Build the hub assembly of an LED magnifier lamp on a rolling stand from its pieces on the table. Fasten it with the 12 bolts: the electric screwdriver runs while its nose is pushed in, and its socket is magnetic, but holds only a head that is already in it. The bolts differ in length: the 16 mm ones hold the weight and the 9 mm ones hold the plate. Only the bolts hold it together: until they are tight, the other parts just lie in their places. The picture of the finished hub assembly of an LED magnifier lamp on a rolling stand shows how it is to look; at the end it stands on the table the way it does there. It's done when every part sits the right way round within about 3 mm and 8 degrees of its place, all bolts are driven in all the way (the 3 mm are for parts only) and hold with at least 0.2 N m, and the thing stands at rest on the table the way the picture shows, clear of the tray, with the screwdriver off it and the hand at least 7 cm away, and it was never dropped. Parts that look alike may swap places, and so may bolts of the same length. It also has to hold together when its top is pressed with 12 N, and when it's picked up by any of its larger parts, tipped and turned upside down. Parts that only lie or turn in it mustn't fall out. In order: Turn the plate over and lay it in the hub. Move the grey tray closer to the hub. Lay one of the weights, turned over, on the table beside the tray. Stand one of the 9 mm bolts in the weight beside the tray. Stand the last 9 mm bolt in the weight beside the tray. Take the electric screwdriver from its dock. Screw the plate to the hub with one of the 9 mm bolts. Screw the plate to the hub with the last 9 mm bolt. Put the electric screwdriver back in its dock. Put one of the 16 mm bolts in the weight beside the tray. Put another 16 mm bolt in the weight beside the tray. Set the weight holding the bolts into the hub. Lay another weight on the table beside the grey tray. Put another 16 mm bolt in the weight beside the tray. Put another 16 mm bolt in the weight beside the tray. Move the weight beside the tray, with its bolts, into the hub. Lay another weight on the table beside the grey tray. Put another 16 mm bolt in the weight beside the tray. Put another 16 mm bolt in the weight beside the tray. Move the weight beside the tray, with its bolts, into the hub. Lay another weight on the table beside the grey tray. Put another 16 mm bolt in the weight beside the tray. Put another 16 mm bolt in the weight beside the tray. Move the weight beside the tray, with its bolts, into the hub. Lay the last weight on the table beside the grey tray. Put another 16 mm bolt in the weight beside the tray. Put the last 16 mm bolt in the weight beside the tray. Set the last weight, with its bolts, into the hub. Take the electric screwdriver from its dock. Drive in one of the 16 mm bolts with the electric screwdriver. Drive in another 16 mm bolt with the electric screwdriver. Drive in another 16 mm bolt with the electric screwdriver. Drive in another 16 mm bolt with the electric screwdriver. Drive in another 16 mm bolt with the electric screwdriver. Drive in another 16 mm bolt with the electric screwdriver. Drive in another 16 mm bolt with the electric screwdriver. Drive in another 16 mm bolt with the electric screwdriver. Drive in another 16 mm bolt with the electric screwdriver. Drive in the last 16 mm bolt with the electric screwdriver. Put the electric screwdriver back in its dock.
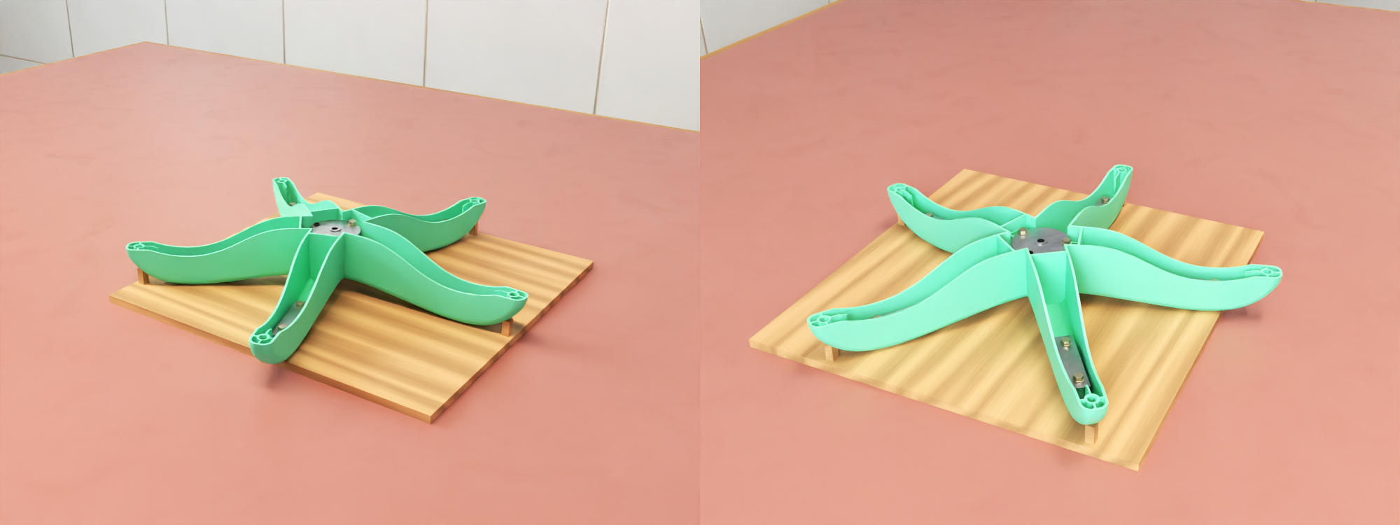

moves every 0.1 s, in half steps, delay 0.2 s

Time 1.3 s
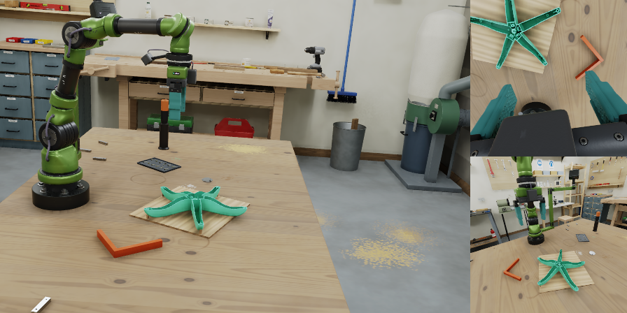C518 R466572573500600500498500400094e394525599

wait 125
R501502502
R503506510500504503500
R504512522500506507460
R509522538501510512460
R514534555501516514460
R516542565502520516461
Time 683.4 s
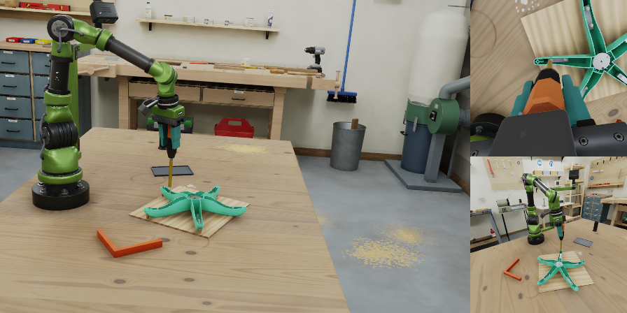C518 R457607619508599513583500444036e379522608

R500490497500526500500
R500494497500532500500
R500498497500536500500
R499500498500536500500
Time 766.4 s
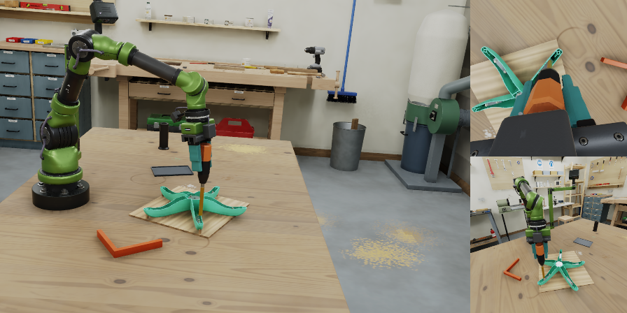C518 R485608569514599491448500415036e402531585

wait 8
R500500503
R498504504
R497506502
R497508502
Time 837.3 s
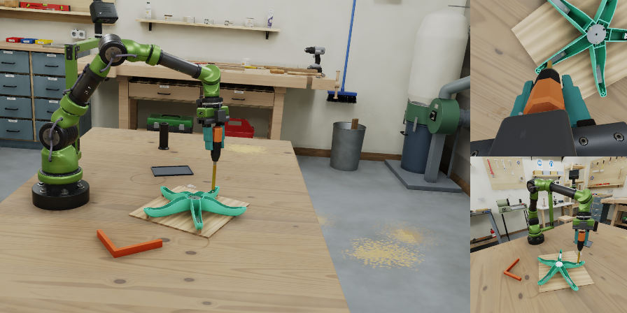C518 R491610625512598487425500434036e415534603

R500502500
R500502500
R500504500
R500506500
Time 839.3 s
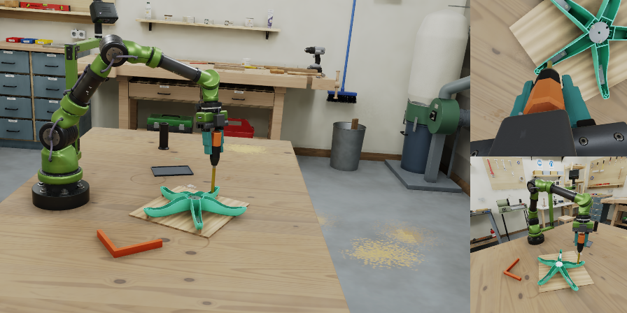C518 R491613626512598486425500434036e416535603

hold
hold
hold
hold
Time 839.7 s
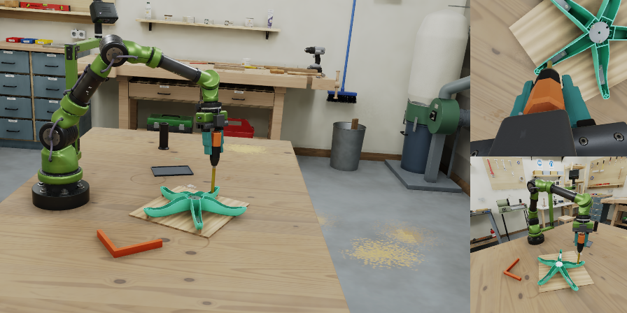C518 R491613626512598486425500434036e416535603

R499508498
hold
hold
R498510501
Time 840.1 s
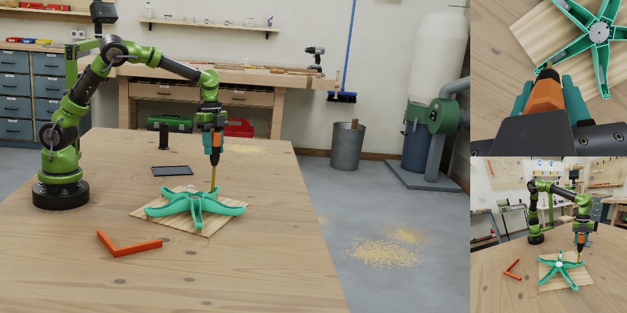C518 R491613626512598486425500434036e416535603

hold
hold
hold
R500508500
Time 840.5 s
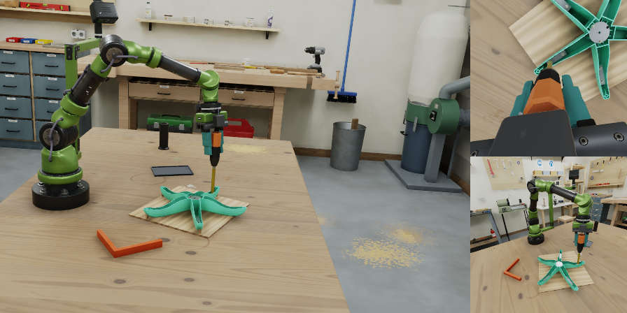C518 R491614626512598486425500434036e416535603

hold
hold
hold
hold
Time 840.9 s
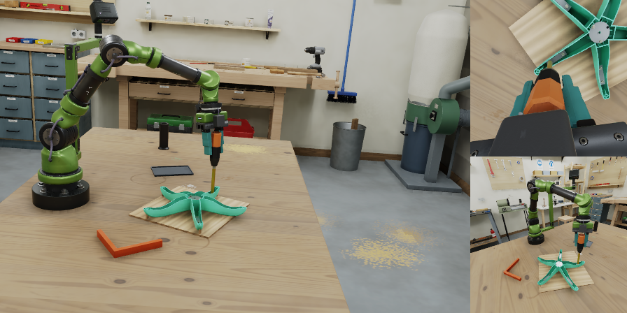C518 R491614626512598486425500434036e416535603

hold
hold
R498510501
hold
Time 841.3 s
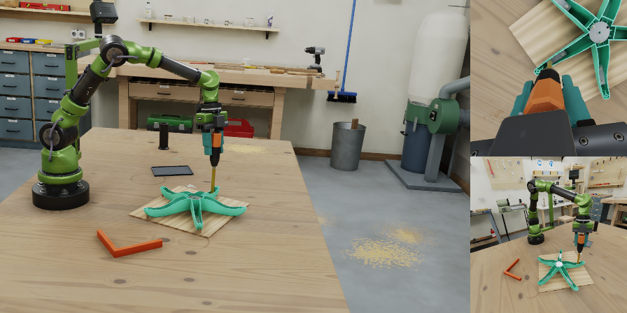C518 R491614626512598486425500434036e416535603

hold
hold
hold
hold
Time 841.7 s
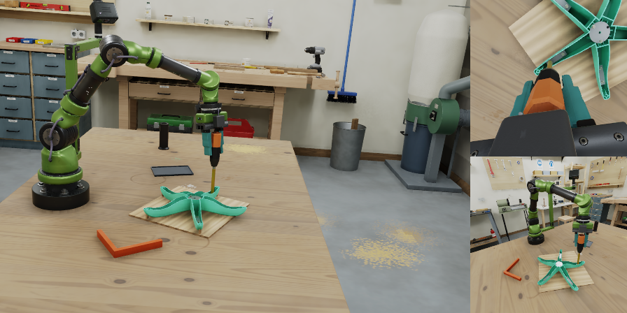C518 R491614626512598486425500434036e416535603

hold
hold
hold
hold
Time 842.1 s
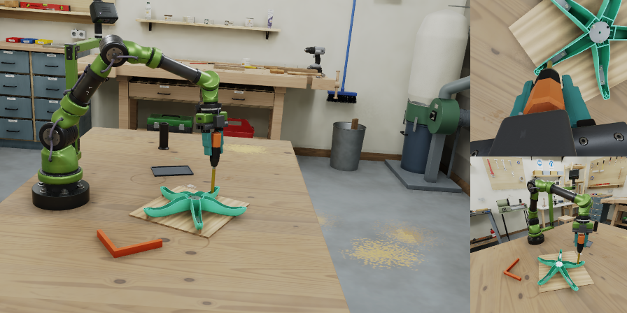C518 R491614626512598486425500434036e416535603

hold
R500510500
hold
hold
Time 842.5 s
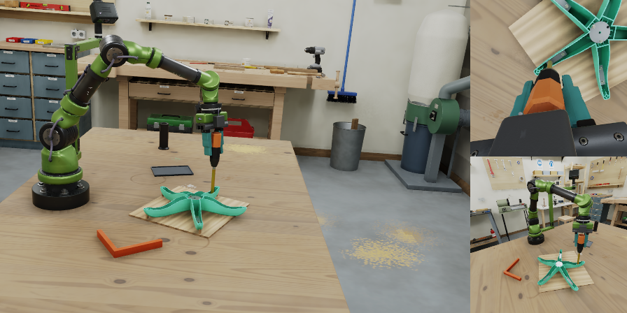C518 R491614626512598486425500434036e416535603

hold
hold
hold
hold
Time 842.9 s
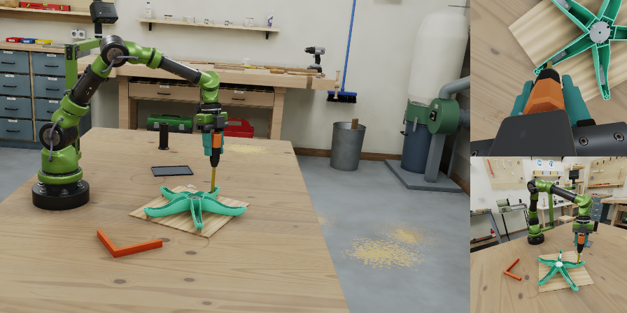C518 R491614626512598486425500434036e416535603

R499508498
hold
hold
R500508500
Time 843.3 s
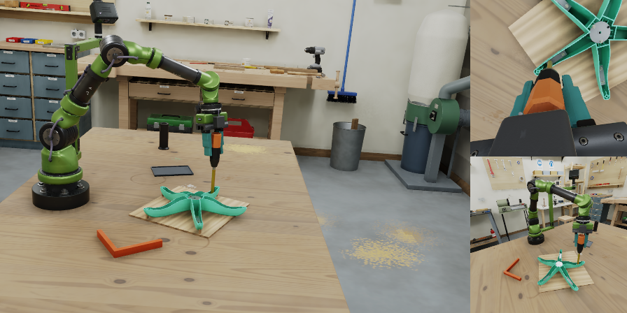C518 R491614626512598486425500434036e416535603

hold
hold
hold
hold
